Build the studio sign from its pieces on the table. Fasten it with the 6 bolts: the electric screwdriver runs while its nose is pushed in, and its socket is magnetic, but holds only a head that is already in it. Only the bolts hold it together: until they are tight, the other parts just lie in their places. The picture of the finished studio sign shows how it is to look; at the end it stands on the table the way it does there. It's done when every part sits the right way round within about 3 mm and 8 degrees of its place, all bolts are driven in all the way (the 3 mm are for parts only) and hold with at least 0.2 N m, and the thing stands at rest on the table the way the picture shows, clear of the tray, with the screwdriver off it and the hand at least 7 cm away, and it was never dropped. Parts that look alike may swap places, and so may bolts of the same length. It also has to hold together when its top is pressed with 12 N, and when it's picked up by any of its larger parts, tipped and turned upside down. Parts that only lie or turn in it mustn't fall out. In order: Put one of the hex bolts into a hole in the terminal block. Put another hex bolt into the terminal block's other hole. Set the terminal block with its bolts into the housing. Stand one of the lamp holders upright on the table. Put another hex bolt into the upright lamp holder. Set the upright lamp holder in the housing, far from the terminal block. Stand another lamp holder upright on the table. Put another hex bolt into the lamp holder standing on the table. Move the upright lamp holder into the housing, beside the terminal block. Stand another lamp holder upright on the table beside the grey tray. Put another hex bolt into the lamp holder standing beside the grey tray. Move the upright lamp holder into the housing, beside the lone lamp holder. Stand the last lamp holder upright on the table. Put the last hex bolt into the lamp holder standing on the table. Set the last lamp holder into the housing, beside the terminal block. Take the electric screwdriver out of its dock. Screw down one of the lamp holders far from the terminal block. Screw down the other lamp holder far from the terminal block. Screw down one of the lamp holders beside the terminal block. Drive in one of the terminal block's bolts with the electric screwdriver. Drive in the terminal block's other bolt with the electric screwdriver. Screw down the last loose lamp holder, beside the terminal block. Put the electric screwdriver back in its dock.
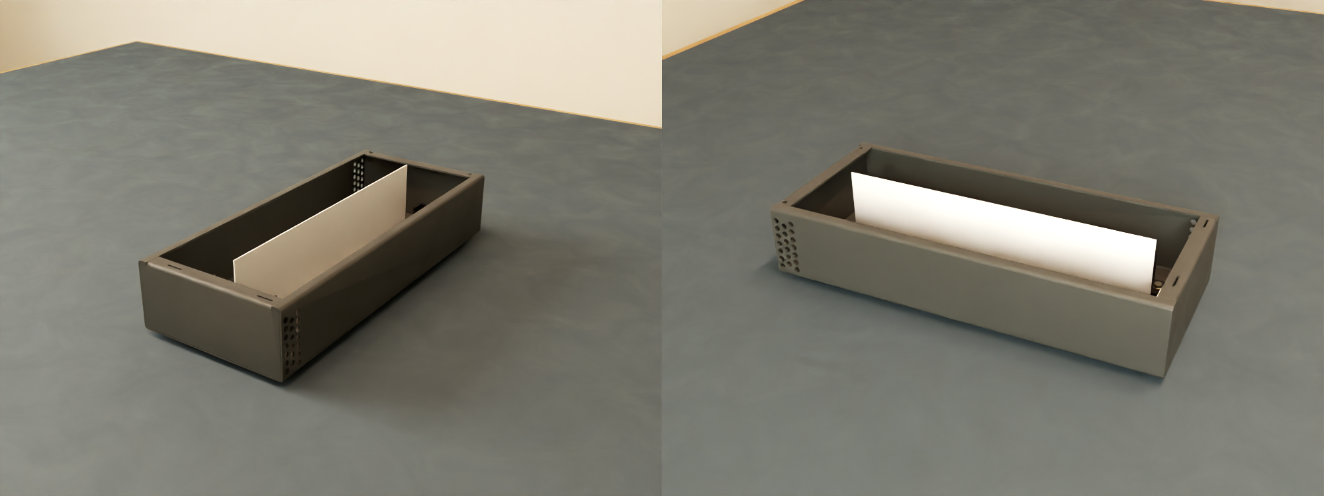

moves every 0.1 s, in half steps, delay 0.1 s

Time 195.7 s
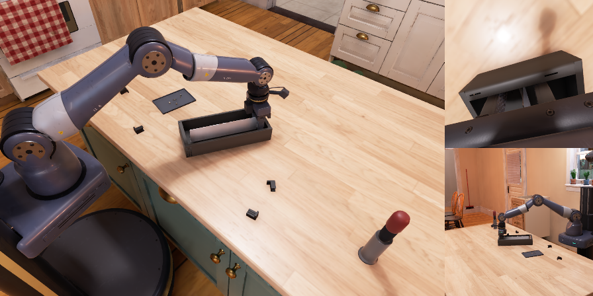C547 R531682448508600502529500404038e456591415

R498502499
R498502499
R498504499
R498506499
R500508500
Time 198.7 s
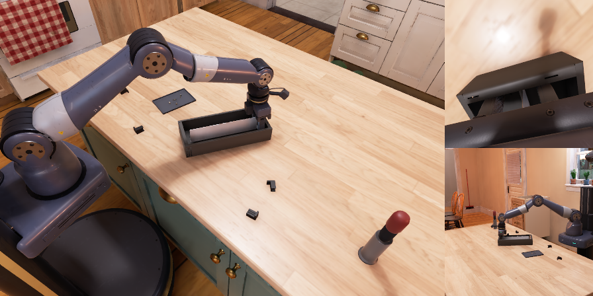C547 R532683448508600502529500404043e456591415

hold
hold
hold
hold
hold
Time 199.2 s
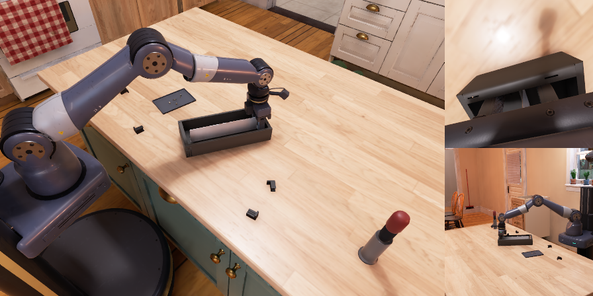C547 R532683448508600502529500404043e456591415

hold
hold
hold
hold
hold
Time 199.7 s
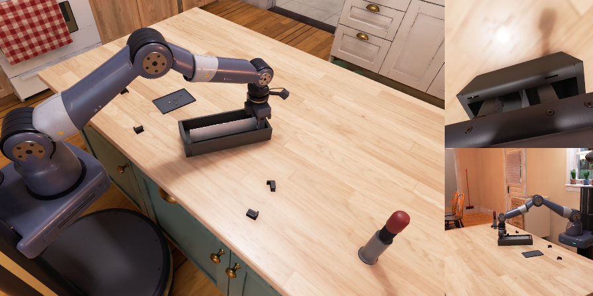C547 R532683448508600502529500404043e456591415

hold
hold
hold
hold
hold
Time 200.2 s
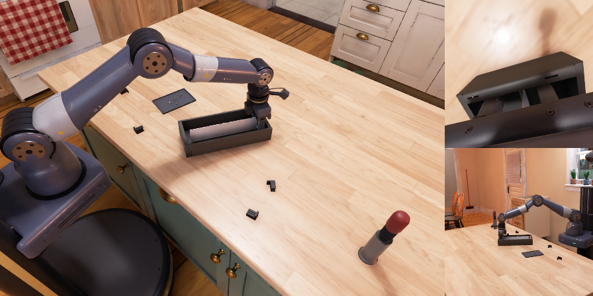C547 R532683448508600502529500404043e456591415

hold
hold
hold
hold
hold
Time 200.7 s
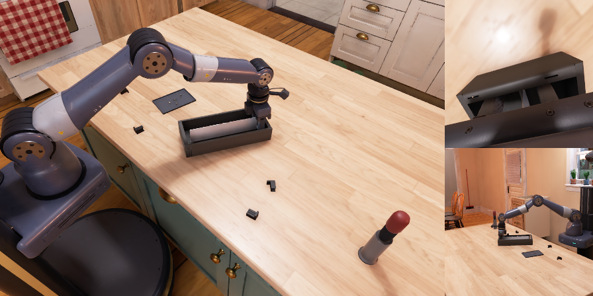C547 R532683448508600502529500404043e456591415

hold
hold
hold
hold
hold
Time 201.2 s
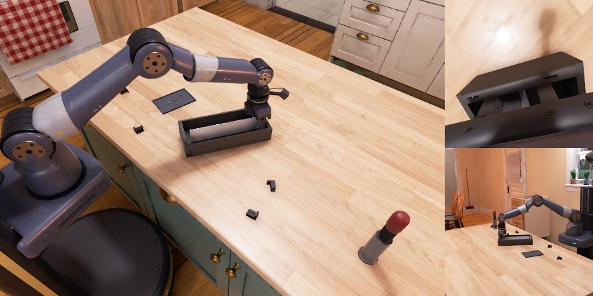C547 R532683448508600502529500404043e456591415

hold
hold
hold
hold
hold
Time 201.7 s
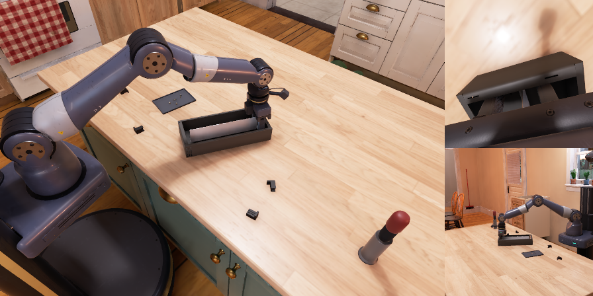C547 R532683448508600502529500404043e456591415

hold
hold
hold
hold
R498498499
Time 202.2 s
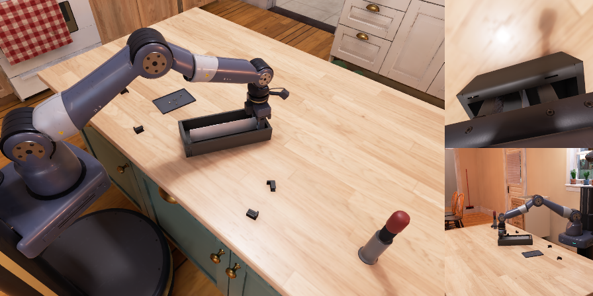C547 R532683448508600502529500404043e456591415

R500496500
R500488500
R500478500
R498466499
R498454499
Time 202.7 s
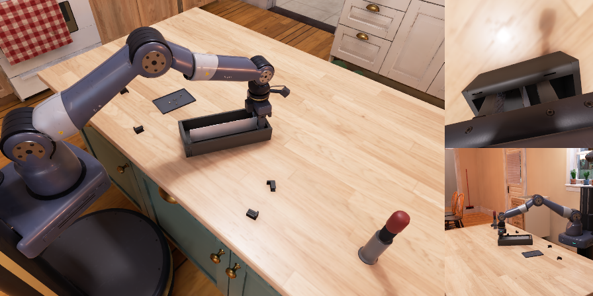C547 R532680448508600502529500404043e456591415

R499444493500504500500
R498442480500514500500
R499444462503526499527
R500454441504542502500
R500470426503554503500
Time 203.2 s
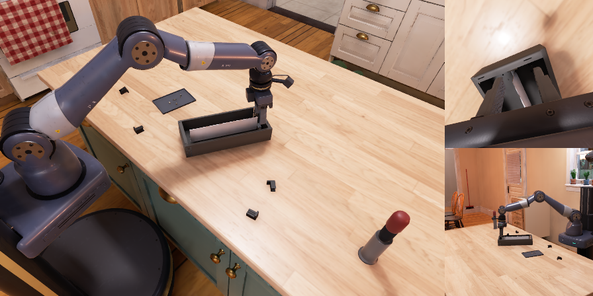C547 R532666443508600502515501401051e453583412

R504484415503564503500
R506492411503568503500
R506498407503572503500
R506502411501570503500
R505508408501572503500
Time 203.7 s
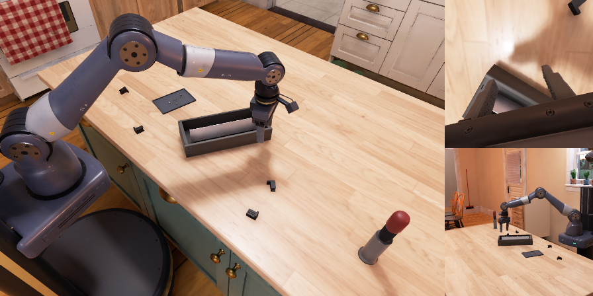C547 R533664419506600501454504411070e452577401

R504514410501570503500
R504522410503568503500
R506530415502564505500
R503534427500556504500
R499532443498544504500
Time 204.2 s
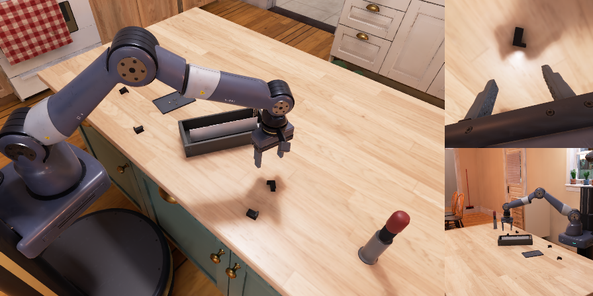C547 R535670395502600500410502456070e455578389

R497528462499530502500
R498520480499518502500
R497510492
R499500497500502500500
R498498499
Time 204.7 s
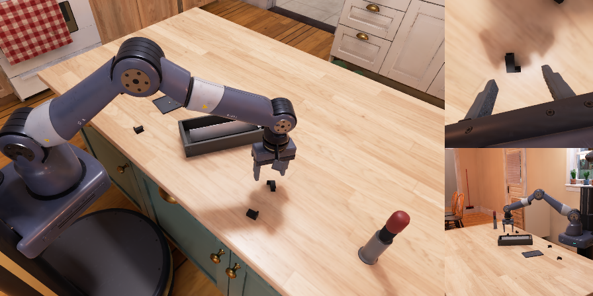C547 R535675388500600499403500475070e458582385

hold
hold
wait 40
R498500499502500501460
R499500497508504501460
R500498496518508504460
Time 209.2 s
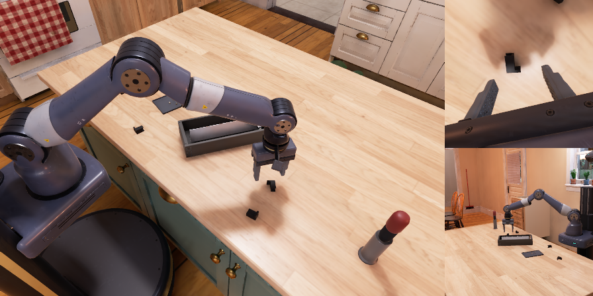C547 R535675388500600500403500476067e458582385

R502498496534514508468
R503498497546518509500
R507496494560518508500
R509490493565518506500
R510490491561516505500
